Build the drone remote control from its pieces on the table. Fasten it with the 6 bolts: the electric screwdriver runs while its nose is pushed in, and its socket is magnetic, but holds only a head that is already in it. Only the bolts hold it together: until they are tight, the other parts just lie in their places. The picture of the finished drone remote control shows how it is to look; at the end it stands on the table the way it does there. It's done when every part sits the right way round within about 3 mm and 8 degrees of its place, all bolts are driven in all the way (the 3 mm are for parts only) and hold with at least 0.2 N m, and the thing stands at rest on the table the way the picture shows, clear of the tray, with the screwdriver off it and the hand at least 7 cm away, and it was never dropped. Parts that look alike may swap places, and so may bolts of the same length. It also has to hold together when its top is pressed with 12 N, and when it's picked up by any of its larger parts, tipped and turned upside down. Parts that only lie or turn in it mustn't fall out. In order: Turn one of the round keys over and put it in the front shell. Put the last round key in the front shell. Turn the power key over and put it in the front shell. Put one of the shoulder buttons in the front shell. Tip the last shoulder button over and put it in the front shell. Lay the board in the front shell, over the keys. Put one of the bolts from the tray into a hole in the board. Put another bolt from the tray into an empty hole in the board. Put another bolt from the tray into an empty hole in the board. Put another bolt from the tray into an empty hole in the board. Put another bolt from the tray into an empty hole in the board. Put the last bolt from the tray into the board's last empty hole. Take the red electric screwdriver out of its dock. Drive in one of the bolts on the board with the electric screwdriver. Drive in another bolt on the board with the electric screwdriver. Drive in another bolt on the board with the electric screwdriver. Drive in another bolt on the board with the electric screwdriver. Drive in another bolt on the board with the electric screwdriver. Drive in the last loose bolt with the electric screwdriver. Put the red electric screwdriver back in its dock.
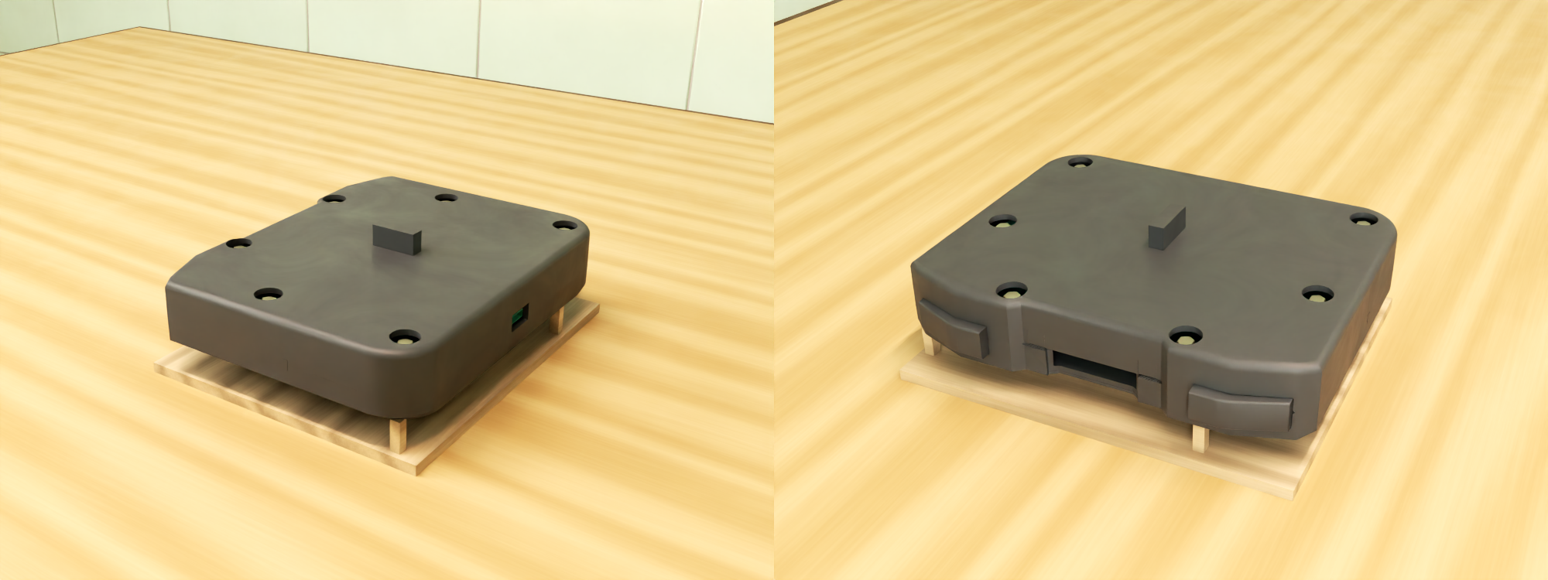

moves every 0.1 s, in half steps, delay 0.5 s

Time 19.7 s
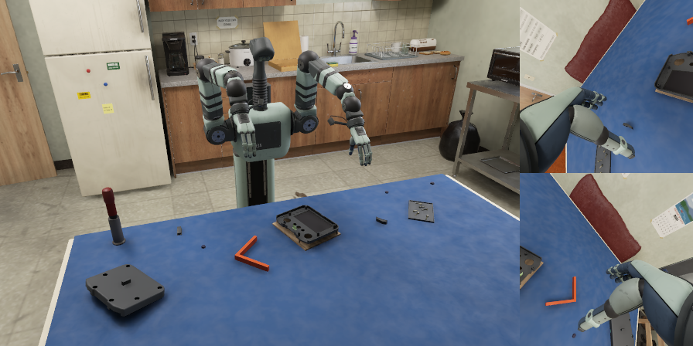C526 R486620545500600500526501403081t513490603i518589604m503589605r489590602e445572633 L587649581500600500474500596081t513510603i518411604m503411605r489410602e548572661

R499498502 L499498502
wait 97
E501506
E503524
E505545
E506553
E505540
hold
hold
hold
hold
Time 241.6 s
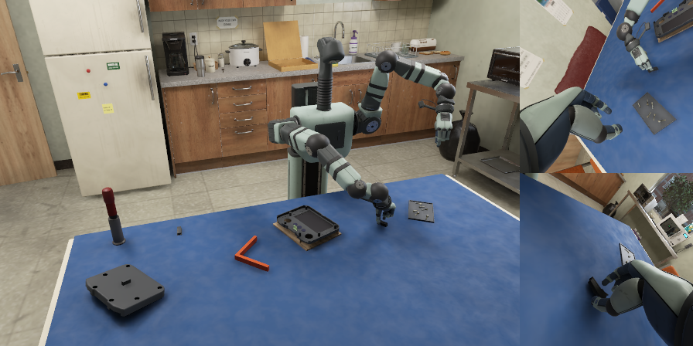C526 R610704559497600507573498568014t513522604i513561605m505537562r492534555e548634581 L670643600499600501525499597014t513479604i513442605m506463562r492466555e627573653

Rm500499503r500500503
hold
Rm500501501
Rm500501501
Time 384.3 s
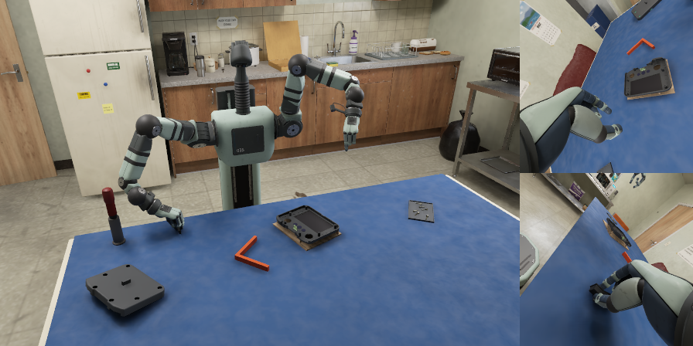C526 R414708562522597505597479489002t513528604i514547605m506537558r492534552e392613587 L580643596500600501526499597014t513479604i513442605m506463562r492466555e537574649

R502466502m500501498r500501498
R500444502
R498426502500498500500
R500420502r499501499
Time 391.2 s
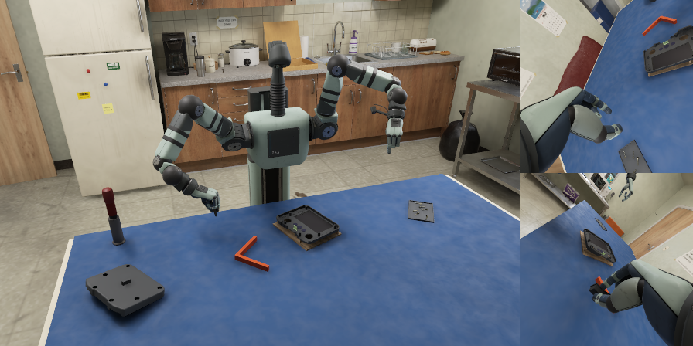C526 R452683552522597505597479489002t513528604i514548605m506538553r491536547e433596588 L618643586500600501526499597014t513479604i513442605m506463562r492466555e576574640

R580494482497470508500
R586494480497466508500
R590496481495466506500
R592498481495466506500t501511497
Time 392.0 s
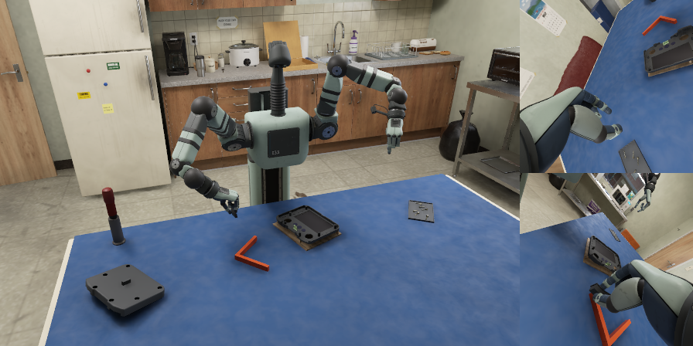C526 R471683547514599508598485516002t513528604i514548606m506538553r491536547e447596581 L618643586500600501526499597014t513479604i513442605m506463562r492466555e576574640

R593512479493470505500
R595514479496472504500
R595518479496476502500
R590522481496480502500
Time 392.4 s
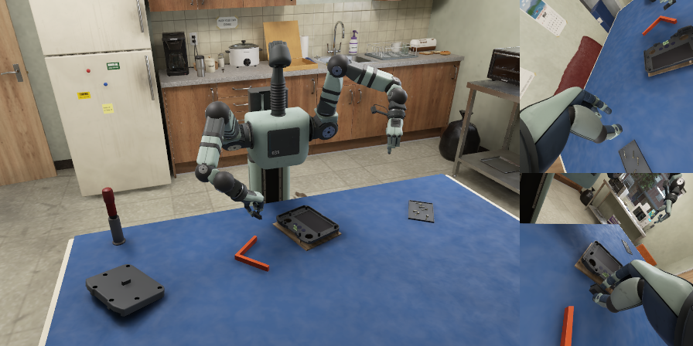C526 R492683542507599508590490542002t513528604i514548605m506538553r491536547e460600575 L619643586500600501526499597014t513479604i513442605m506463562r492466555e576574640

R574528485496488502500
R553534489498494500500
R531532495
R514528499
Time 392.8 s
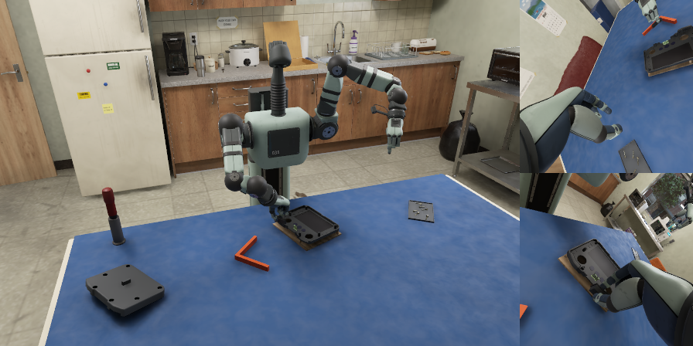C526 R512686537501600506579496562002t513528604i514548605m506538553r491536547e471611569 L619643586500600501526499597014t513479604i513442605m506463562r492466555e576574640

R504516500
R500506502498500500500
hold
hold
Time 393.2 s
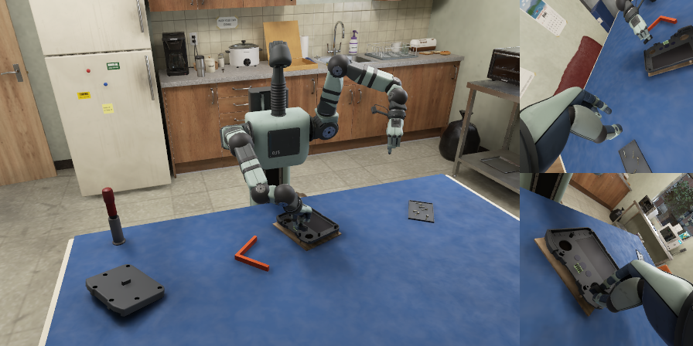C526 R529692533499600504572498570002t513528604i514548605m506538553r491536547e478627564 L619643586499600501526499597014t513479604i513442605m506463562r492466555e575574640

R498498502
hold
hold
hold
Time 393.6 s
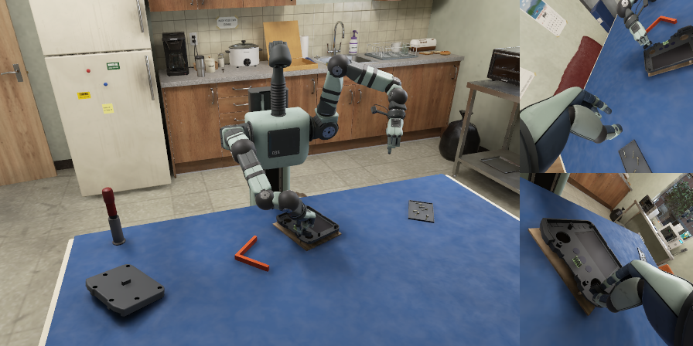C526 R531696532499600503571498570002t513528604i514548605m506538553r491536547e480630563 L619643586500600501526499597014t513479604i513442605m506463562r492466555e575573640

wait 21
R498504504494502495500
R498510504489502491500
R498510504491502491500
R498510504
R500508504498500498500
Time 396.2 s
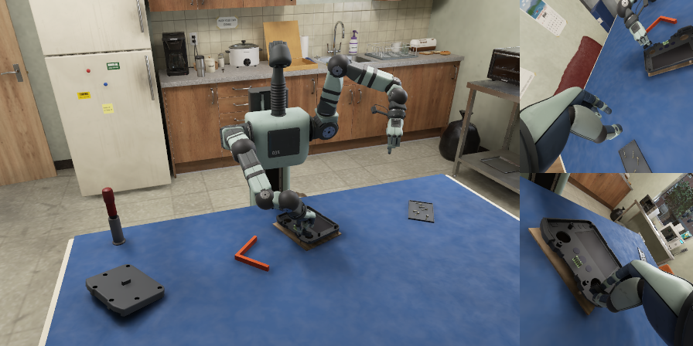C526 R531696532499600503571498570002t513528604i514548605m506538553r491536547e480630563 L619643586499600501526499597014t513479604i513442605m506463562r492466555e576574640

R500504502
R498498502
hold
hold
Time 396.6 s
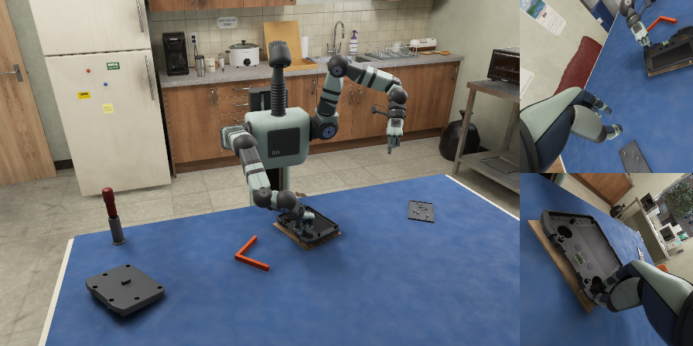C526 R531698532504600498572499569002t513528604i514548605m506538553r491536547e482626565 L619643586499600501526499597014t513479604i513442605m506463562r492466555e576574640

hold
hold
R500502502
R500506502
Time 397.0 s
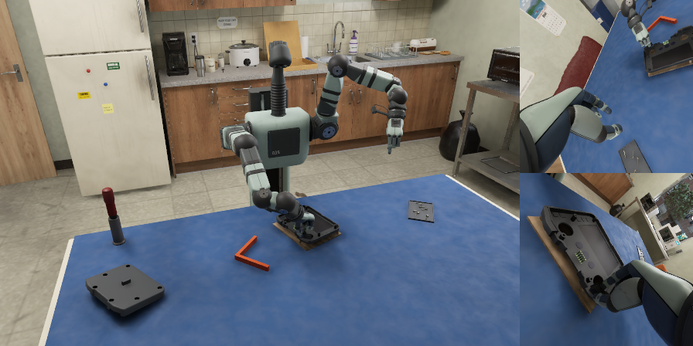C526 R531699532505600497572498569002t513528604i514548605m506538553r491536547e482626565 L619643586499600501526499597014t513479604i513442605m506463562r492466555e576574640

R498506504
R498506504
R500506504
R500508502
R498508502
R498508504
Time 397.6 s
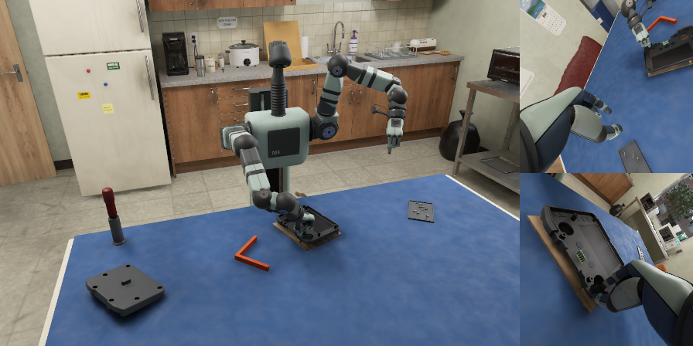C526 R531700532505600497572498569002t513528604i514548605m506538553r491536547e482627564 L619643586499600501526499597014t513479604i513442605m506463562r492466555e576574640

R498498504
hold
hold
Rt501511496
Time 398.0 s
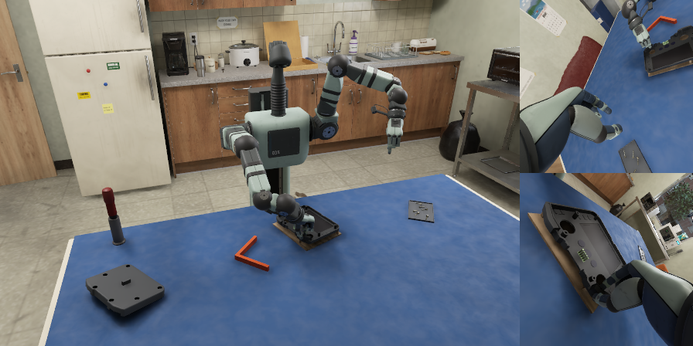C526 R531701532505600497572498569002t513528604i514548605m506538553r491536547e482628564 L619643586499600501526499597014t513479604i513442605m506463562r492466555e576574640

hold
hold
hold
hold
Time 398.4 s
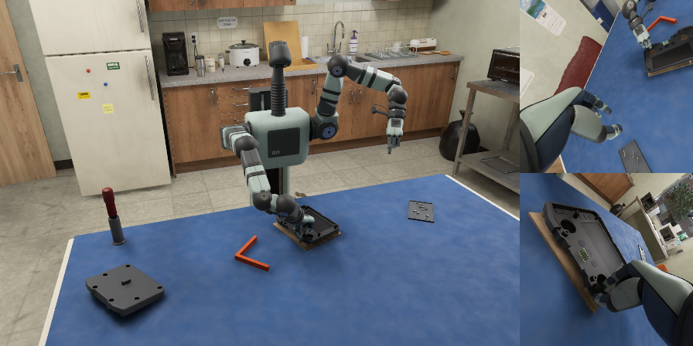C526 R531702532505600497572498569002t513528604i514548605m506538553r491536547e482628564 L619643586499600501526499597014t513479604i513442605m506463562r492466555e576574640

hold
hold
R498498502
R498496502498498500500
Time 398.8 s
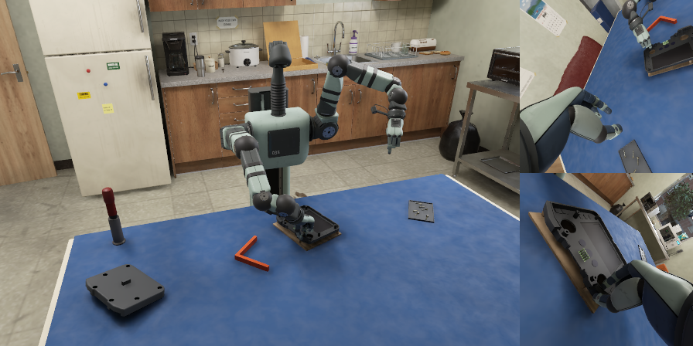C526 R531702532505600497572498569002t513528604i514548605m506538553r491536547e482628564 L619643586499600501526499597014t513479604i513442605m506463562r492466555e576574640

R498496504
R497496506
R497498508500502500500
hold
R496498504500506502500
R494498501500514500500
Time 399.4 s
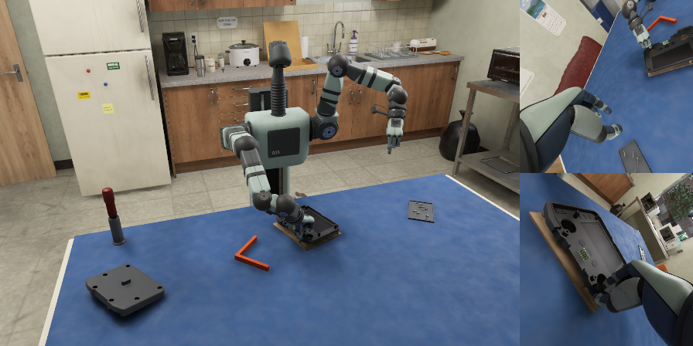C526 R531702532505600497572499569002t513528604i514548605m506538553r491536547e482628564 L619643586499600501526499597014t513479604i513442605m506463562r492466555e576574640

R496500502500516500500
R496500500500516500500
R494500499500514500500
R494500499500512500500
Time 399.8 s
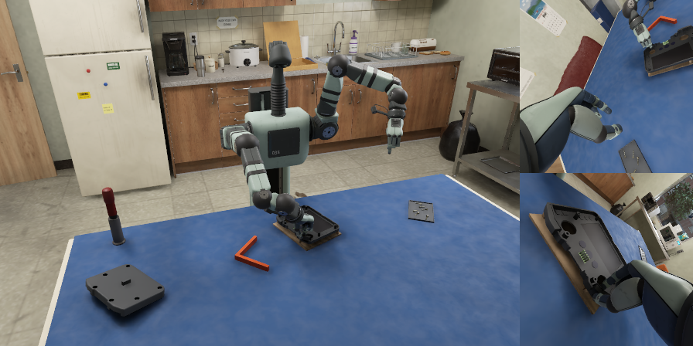C526 R531701533505600496572499569002t513528604i514548605m506538553r491536547e483626565 L619643586499600501526499597014t513479604i513442605m506463562r492466555e576574640

R496500502
R496500502
hold
hold
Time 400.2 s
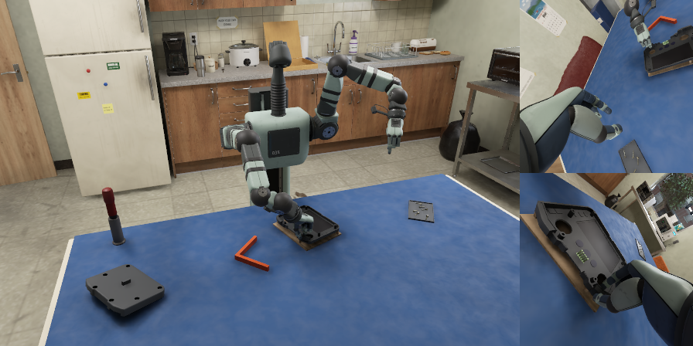C526 R531702532504600496580499561002t513528604i514548605m506538553r491536547e483622566 L619643586499600501526499597014t513479604i513442605m506463562r492466555e576574640

hold
R496500502
hold
hold
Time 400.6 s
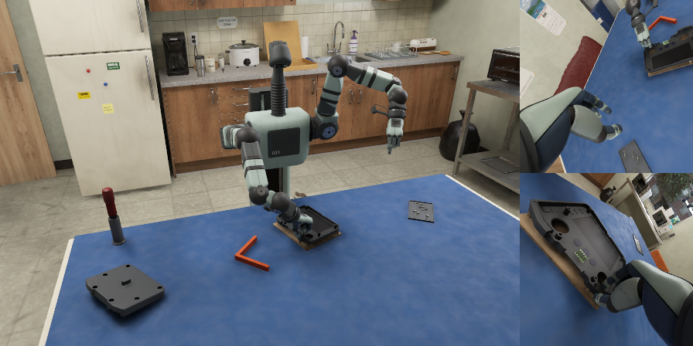C526 R530702532504600496583499556002t513528604i514548606m506538553r491536547e484621567 L619643586499600501526499597014t513479604i513442605m506463562r492466555e576574640

Rt501510497i502489496
Rt501505499i501495499
Rt500499500i499500500
Ri500501500
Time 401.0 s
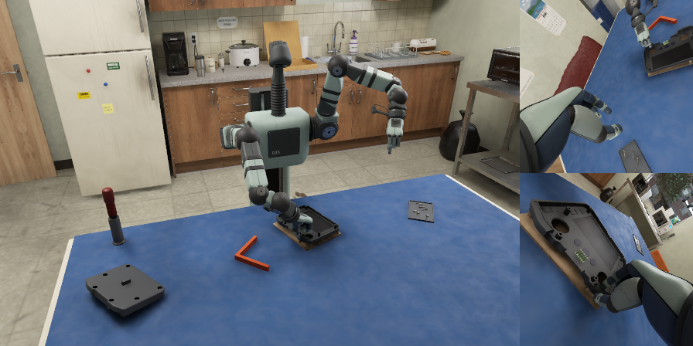C526 R530702532504600496583499556002t513529604i513548606m506538553r491536547e483621567 L619643586499600501526499597014t513479604i513442605m506463562r492466555e576574640

Rt500499500
Rt500499500
Rt500498500i500501500
Rt500495500i499505499m500500501r500500501
Rt500494500i499508499m500498503r500499504
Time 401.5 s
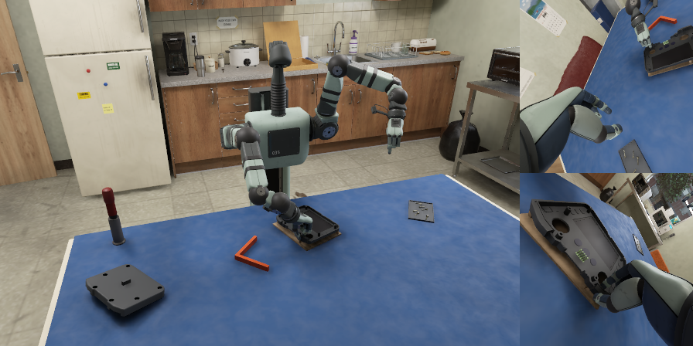C526 R530702532504600496583499556003t513528604i513549606m506538553r491536547e483621567 L619643586499600501526499597014t513479604i513442605m506463562r492466555e576574640

Rt500496500m500497505r501498505
Rt500499500i499503500m500499504r501498506
R500490502m500500505
R500480502t500499500i500500501m500500503r500500504
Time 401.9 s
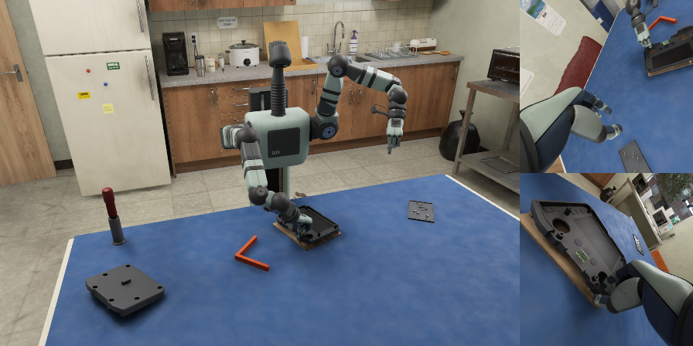C526 R530702532504600496583499556005t512527604i513551606m506538553r491536547e483621567 L619643586499600501526499597014t513479604i513442605m506463562r492466555e576574640

R498472502t500497500i500502500m500499503
R498464502t500499501i501500500m499500502
R498460502t500496501i500503500
R496456502t500498500
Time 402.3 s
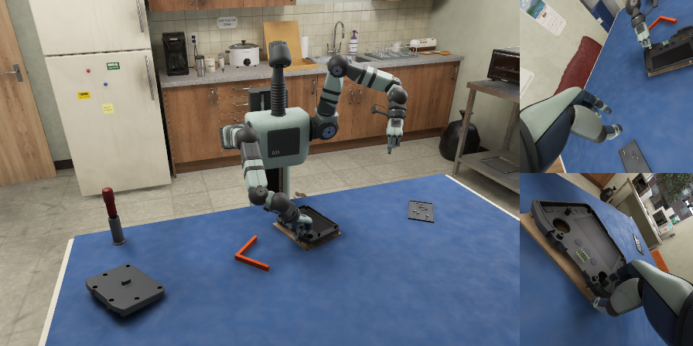C526 R530702532504600496583499556012t512522604i512558605m506536557r492534552e483621567 L619643586499600501526499597014t513479604i513442605m506463562r492466555e576574640

R496460500t501496500i500503500m500501501
R498470500t501494500i500505500m500501501
R498484502
R500492502
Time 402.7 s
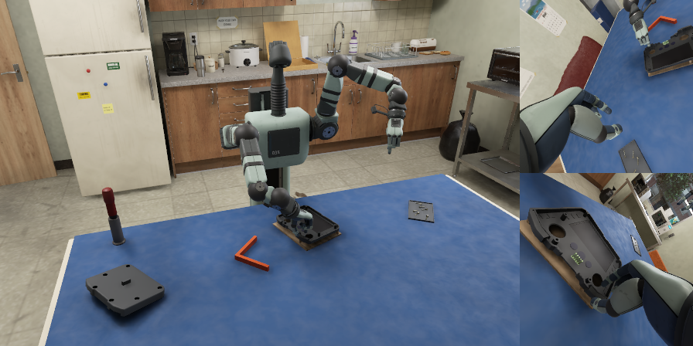C526 R529696532504600496583499556014t512520604i512559606m506535561r492534555e482618568 L619643586499600501526499597014t513479604i513442605m506463562r492466555e576574640

hold
hold
R498500502
hold
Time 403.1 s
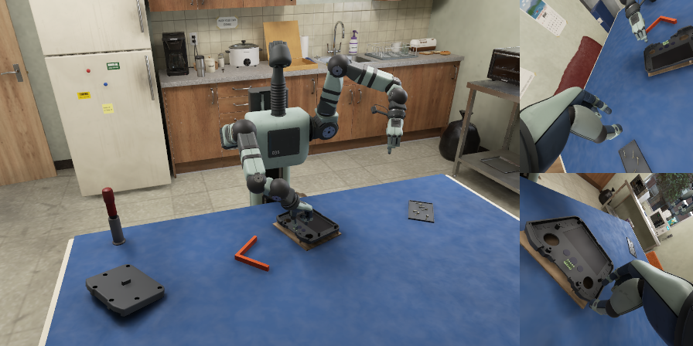C526 R529688531504600496583499556020t513517605i513562606m505536562r492534555e481614569 L619643586499600501526499597014t513479604i513442605m506463562r492466555e576574640

hold
hold
hold
hold
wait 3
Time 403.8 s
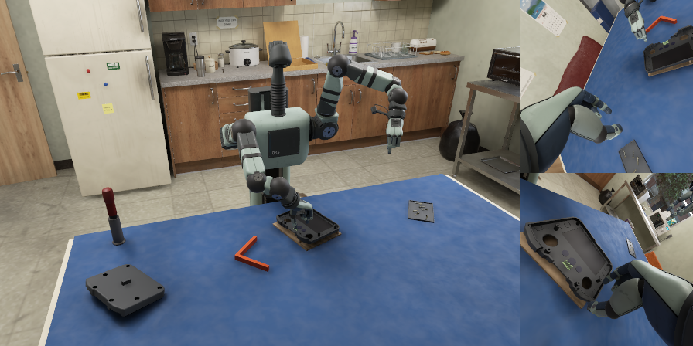C526 R529687531504600496583499556025t513513605i513565606m505537562r492534555e480614569 L619643586499600501526499597014t513479604i513442605m506463562r492466555e576574640

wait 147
Ri500501500
Rt500496501i501506501m500500507
Rt499488501i503514501m499507524
Rt500481499i504520499m499529539
Rt500481497i505518497m500548535
Ri505511498m501541521
Rm502527505
Rt500497500m501513500
hold
hold
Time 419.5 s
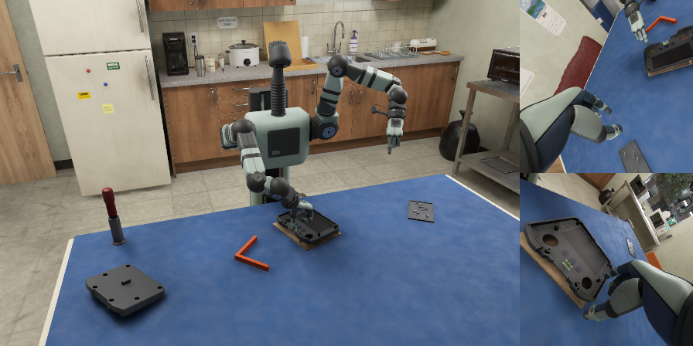C526 R529688531504600496583499556053t513500605i516581606m504550594r492534555e480614569 L619643586499600501526499597014t513479604i513442605m506463562r492466555e576574640

hold
B500498500
B500490500
B500478500
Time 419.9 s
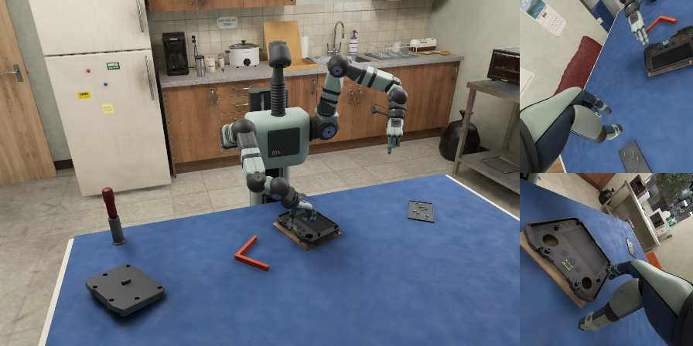C526 R529687531504600496583499556081t513490603i520589604m505587606r492534555e480614569 L619643586499600501526499597014t513479604i513442605m506463562r492466555e576574640

B500464500
B501452500
B501444500
B500440500
B500441501
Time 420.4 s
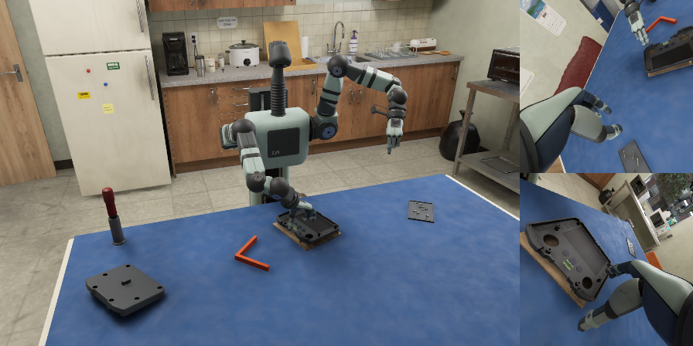C526 R528687531503600496583499556081t513490603i520589604m505589606r492534555e479614568 L618644586499600501526500597014t513479604i513442605m506463562r492466555e574574639

B501444501
B500451500
B500461500
B500473500
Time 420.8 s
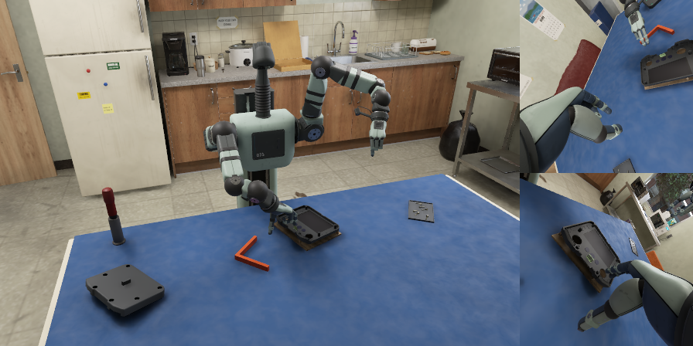C526 R508687526504600496583499556081t513490603i520589604m505589606r492534555e459614563 L598643581500600501526499597014t513479604i513442605m506463562r492466555e554573634

B500487500
hold
hold
hold
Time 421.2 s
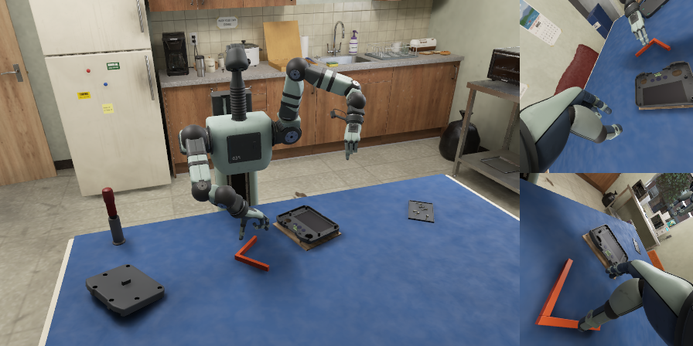C526 R485688519504600496583499556081t513490603i520589604m505589606r492534555e436614557 L574643574500600501525499597014t513479604i513442605m506463562r492466555e531574628

hold
hold
hold
hold
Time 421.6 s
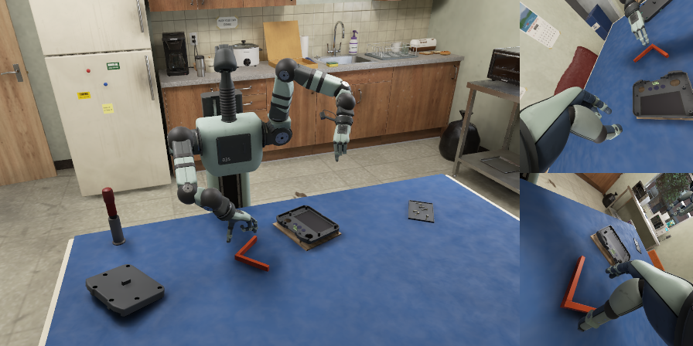C526 R478688517504600496583499556081t513490603i520589604m505589606r492534555e429614555 L567643573500600501525499597014t513479604i513442605m506463562r492466555e524574626

hold
hold
hold
hold
